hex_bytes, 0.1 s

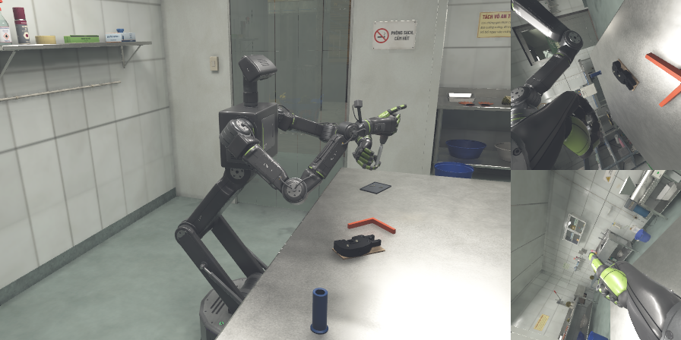R 522 291 1629, 53 -20 83, 85 11 -52, 0, tips 66 94 80, 22 41 73, 5 40 72, -11 38 71, -28 43 72. L 473 508 1620, 55 42 -72, 81 -7 58, 0, tips 18 -41 106, 19 -54 108, 6 -45 63, -10 -43 56, -22 -41 51. Base. Camera 749, -1 30 95, 100 2 0

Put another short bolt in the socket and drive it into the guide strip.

800800800800800800FFF8008008008008008008008008008008008008008008007F78057FB800800800FFF800800800800800800800800800800800800800800800800800800
